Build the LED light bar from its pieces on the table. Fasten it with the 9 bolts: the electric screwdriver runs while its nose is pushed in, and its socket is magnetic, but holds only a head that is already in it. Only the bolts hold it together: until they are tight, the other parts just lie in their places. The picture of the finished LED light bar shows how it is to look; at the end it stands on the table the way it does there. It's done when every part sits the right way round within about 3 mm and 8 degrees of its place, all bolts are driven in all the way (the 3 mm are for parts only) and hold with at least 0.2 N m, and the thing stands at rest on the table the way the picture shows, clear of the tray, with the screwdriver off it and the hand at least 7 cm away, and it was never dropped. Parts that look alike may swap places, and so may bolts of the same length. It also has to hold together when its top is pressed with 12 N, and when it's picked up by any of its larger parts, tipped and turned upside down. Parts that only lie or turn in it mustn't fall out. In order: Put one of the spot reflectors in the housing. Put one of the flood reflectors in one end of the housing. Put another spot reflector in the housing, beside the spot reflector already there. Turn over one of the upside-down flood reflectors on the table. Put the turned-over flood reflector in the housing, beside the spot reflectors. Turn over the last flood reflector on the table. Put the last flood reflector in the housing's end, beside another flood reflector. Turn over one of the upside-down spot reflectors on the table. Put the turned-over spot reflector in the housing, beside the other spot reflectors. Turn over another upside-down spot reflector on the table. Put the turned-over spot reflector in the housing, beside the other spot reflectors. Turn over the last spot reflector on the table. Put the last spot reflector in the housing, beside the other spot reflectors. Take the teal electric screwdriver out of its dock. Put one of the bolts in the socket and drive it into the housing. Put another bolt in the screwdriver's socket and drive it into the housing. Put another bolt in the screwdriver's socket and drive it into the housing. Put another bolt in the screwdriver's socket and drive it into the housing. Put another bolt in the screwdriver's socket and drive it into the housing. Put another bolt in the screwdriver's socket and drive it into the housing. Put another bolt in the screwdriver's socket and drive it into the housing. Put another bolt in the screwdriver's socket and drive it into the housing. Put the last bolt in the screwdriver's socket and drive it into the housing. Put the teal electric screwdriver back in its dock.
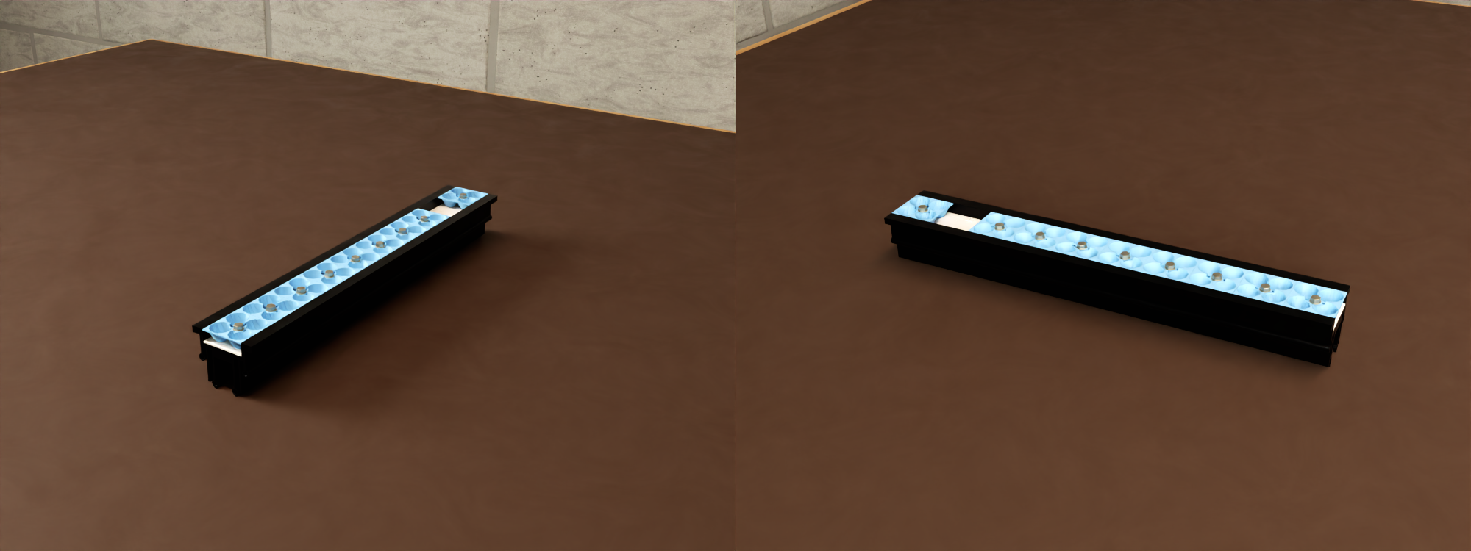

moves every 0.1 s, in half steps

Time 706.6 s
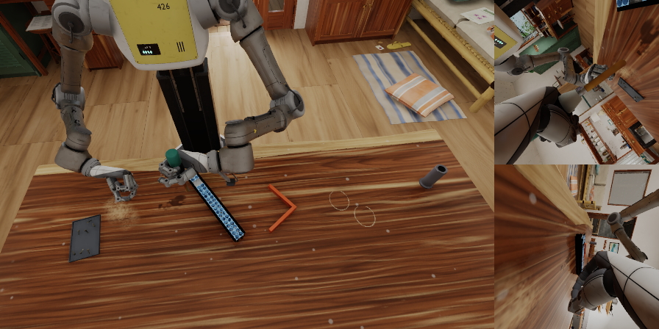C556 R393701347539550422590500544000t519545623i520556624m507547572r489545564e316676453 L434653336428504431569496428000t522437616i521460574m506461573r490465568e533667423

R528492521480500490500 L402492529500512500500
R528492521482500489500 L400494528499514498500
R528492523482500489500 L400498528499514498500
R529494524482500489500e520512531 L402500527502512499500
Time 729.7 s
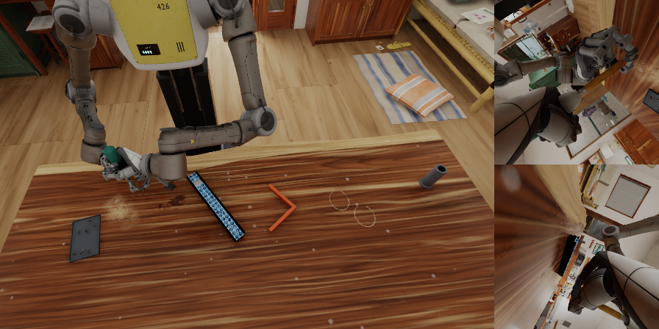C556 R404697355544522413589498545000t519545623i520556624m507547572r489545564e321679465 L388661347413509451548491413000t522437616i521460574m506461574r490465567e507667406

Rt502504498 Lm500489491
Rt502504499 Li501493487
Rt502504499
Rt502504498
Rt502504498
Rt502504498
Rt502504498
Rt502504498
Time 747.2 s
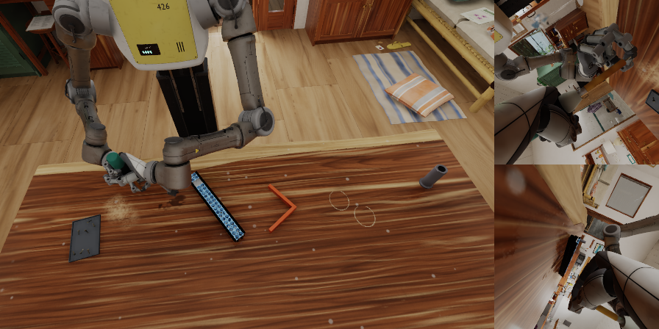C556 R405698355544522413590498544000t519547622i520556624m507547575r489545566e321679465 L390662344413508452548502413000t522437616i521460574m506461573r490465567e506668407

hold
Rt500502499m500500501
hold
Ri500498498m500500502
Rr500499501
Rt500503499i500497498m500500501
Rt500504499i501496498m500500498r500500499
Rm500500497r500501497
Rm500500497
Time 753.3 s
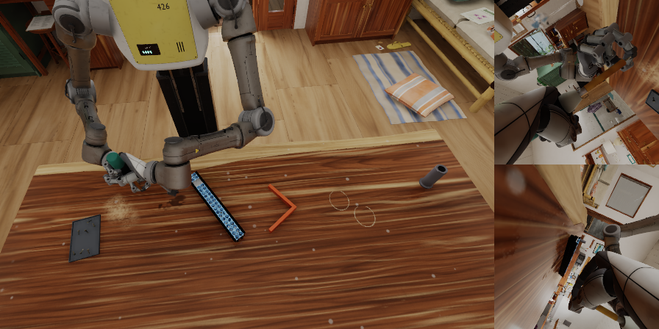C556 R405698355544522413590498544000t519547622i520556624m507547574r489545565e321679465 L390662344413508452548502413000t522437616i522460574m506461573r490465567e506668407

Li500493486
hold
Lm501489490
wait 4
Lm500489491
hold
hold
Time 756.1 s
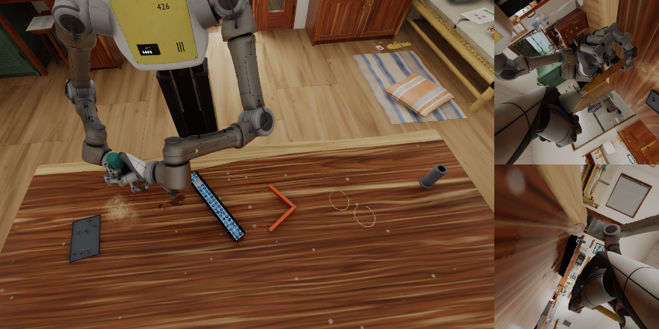C556 R405698355544522413590498544000t519547622i520556624m507547574r489545565e321679465 L390662344413508452548502413000t522437616i521460574m506461574r490465567e506668407

hold
hold
hold
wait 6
Lm501489490
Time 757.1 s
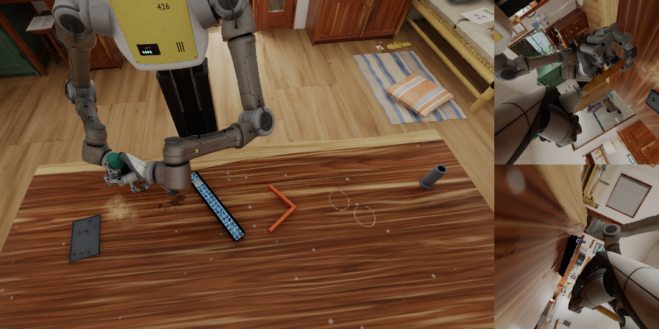C556 R405698355544522413590498544000t519547622i520556624m507547574r489545565e321679465 L390662344413508452548502413000t522437616i521460574m506461573r490465567e506668407

hold
hold
Lm500489490
hold
hold
Li501493487
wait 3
Lm499489490
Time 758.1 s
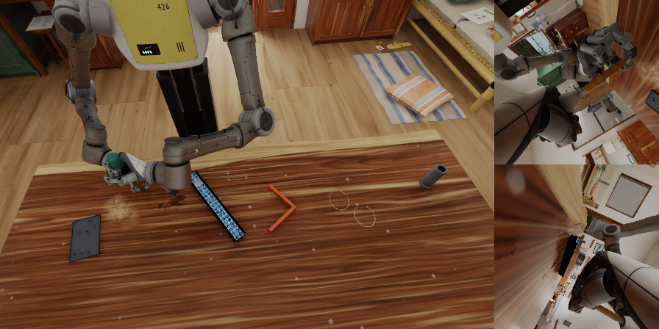C556 R405698355544522413590498544000t519547622i520556624m507547574r489545565e321679465 L390662344413508452548502413000t522437616i522460574m506461573r490465567e506668407

hold
hold
hold
hold
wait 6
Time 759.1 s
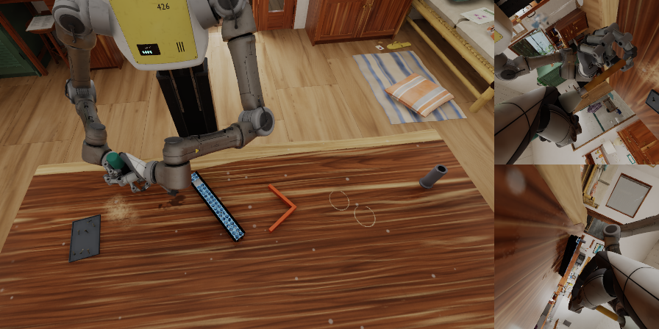C556 R405698355544522413590498544000t519547622i520556624m507547574r489545565e321679465 L390662344413508452548502413000t522437616i522460574m506461573r490465567e506668407

hold
Li500493486
hold
Lm500489491
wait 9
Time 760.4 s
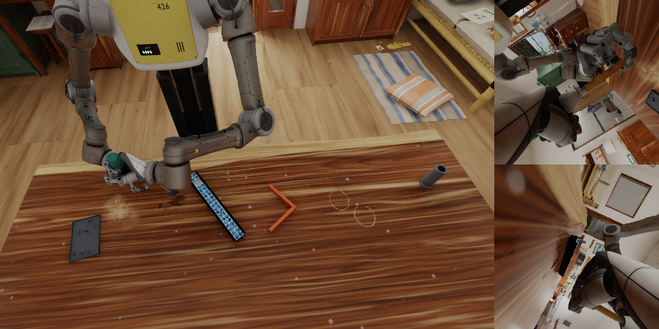C556 R405698355544522413590498544000t519547622i520556624m507547574r489545565e321679465 L390662344413508452548502413000t522437616i521460574m506461574r490465567e506668407

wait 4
Lm501489490
hold
hold
hold
Lm500489490
hold
hold
hold
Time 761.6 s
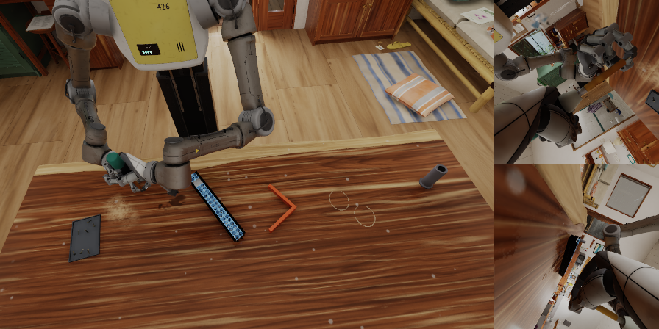C556 R405698355544522413590498544000t519547622i520556624m507547574r489545565e321679465 L390662344413508452548502413000t522437616i521460574m506461573r490465567e506668407

Lm499489490
hold
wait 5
L505494503
L512488505496498499500
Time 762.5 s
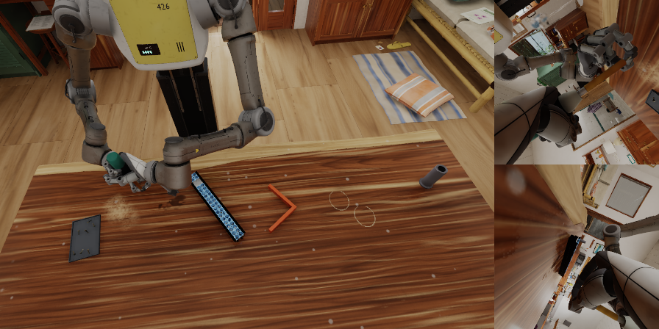C556 R404698355544522413590498544000t519547622i520556624m507547574r489545565e321679465 L391662344413508452549501413000t522437616i521460574m506461573r490465567e506668407

L525482505492498501500
L549480501490496501500
R501500504t500502499i500496499r500500501 L571484492492496501500
R500502506t500500499i500499499m499500502r500499502e503502503 L587494483496494499500
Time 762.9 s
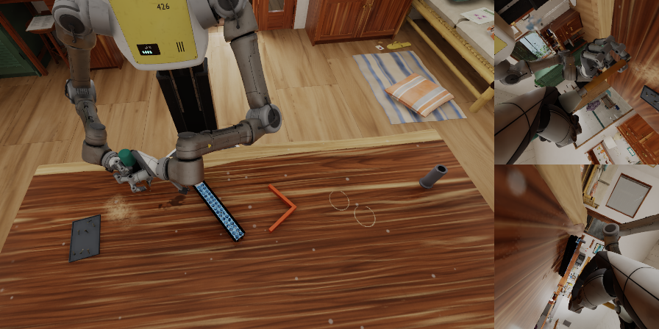C556 R404698355544522413590498544000t519547622i520556624m507547574r489545566e321679465 L402659342414504449551496414000t522437616i521460574m506461573r490465567e512668410

R494504508503498501500t500498500i500501500m499499504r500499505 L591504477497494499500
R485506507508496504500t499494500i499505500m499500506r500499505 L595506474500494500500m500489491
R477508501515496508500t499494500i499505500m500499503 L595504474500494500500e547488515
R472506490521494514500m500501502 L594504472500494500500
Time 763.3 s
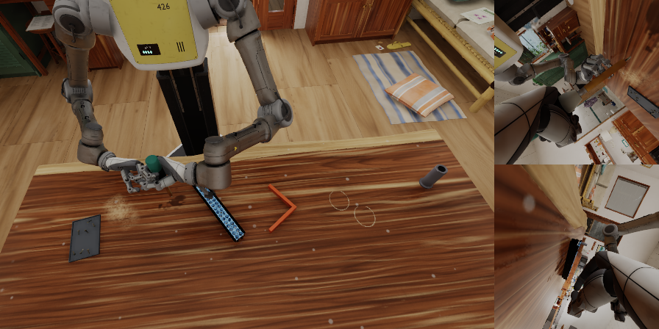C556 R402700356545528415589498546000t518542622i519560624m506547579r489543571e318678465 L419660338417503445555495416000t522437616i521460574m506461573r490465567e523667414

R467502481527492519500 L594506472500494500500
R465502475529492520500 L594506472501494497500
R464502472531492519500 L594506472501492497500e537484509
R466502471531492519500 L592506473500492500500
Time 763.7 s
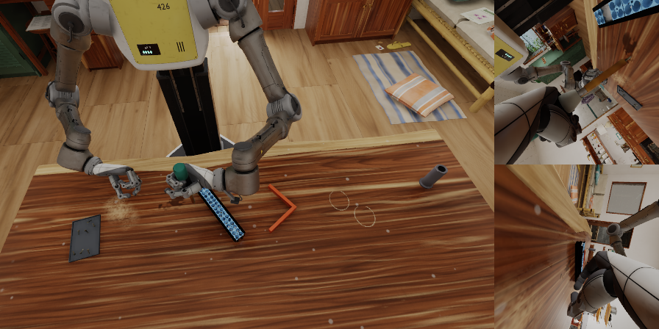C556 R393702350544554428586500552000t518540622i519562624m507547580r489543571e311673452 L441662330420504440559495420000t522437616i521460574m506461574r490465567e531665418

R466502471530492522500e478472417 L592506473500494500500
R466502471531492524500 L592504471502494499500i501493487
R466500471531492524500 L588504472501494497500e529480497
R466502473528492523500 L577510478499494498500m501489490
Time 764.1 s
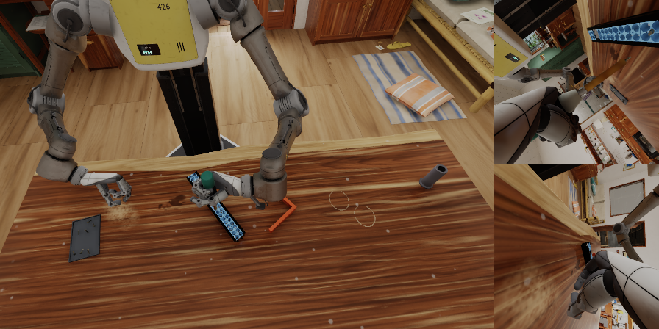C556 R386704345537574444582502557000t518540622i519562624m507547580r489543571e306666435 L460664324422504437563495422000t522437616i522460574m506461573r490465567e537662419

R466502473528492523500 L562518483
R466498473529492524500 L537528490502498499500
R466498473529492524500 L518532496502498499500
R466500471529494524500 L504526501e495500497
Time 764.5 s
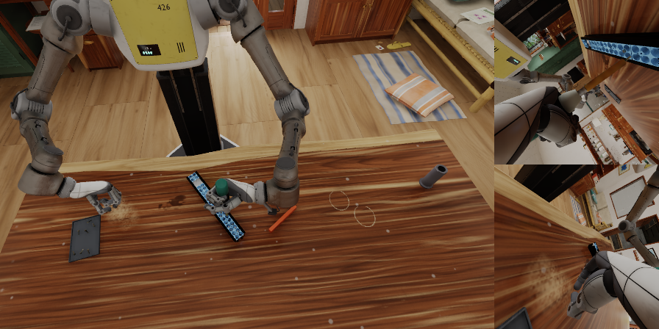C556 R378706339525589463578504562000t518540622i519562624m507547580r489543571e305659418 L467670322423503436564495423000t522437616i522460574m507461573r490465567e537662419

R466502471529494524500 L501514502m500489490
R466504471527494527500 L499504503
R466506471527494527500
R468508470526494528500 Lm499489490
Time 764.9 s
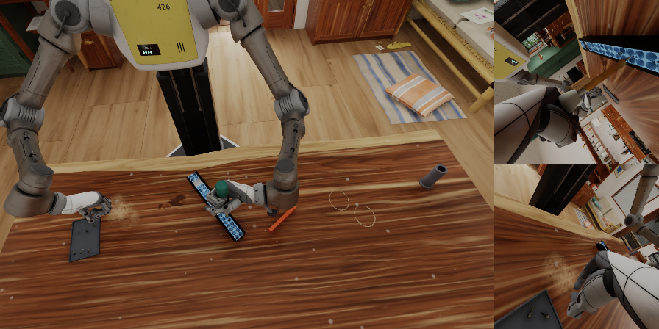C556 R370708334509598483575505566000t518540622i519562624m507547580r489543571e309651403 L467672322424503436564495423000t522437616i522460574m506461573r490465567e537662419

R470508472525494526500
R473508473523494526500
R474508479521494525500
R481506485514496519500
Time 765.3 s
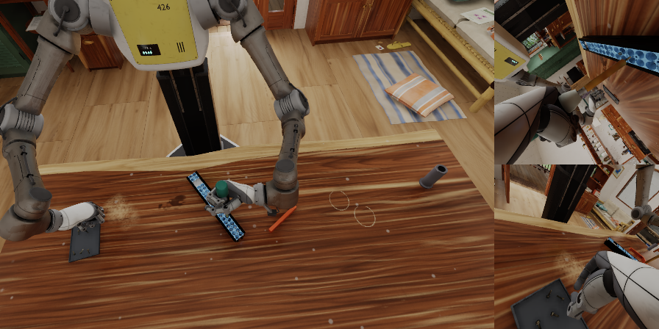C556 R364710329494600497571506570000t518540622i519562624m507547580r489543571e317646390 L467672322424503436564495423000t522437616i522460574m506461573r490465567e537662419

R489504491508498512500 Li500493487m500489491
R495500497
R499498503501500502500
hold
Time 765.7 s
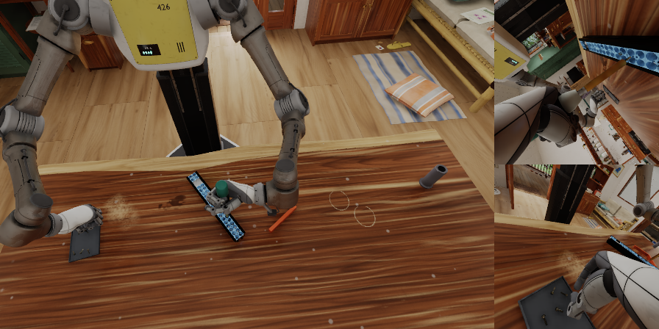C556 R362710328489599501570507571000t518540622i519562624m507547580r489543571e320645387 L467672322423503436564495423000t522437616i521460574m506461573r490465567e537662420

hold
hold
hold
hold
hold
R501498502
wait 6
Lm500489490
hold
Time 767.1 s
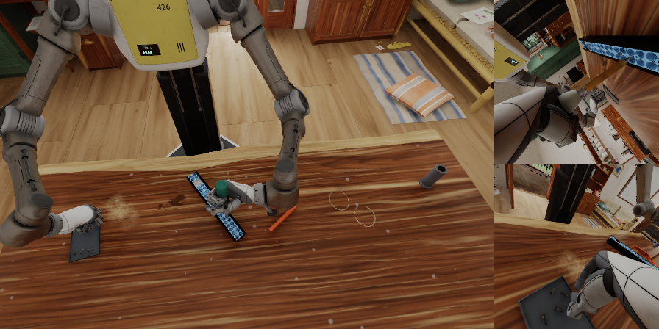C556 R362710328489599501570507571000t518540622i519562624m507547580r489543571e320645386 L467672322423503436564495423000t522437616i521460574m506461573r490465567e537662419

hold
hold
Lr498491491
hold
hold
Lr499491491
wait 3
Li501493486
Lr500491491
hold
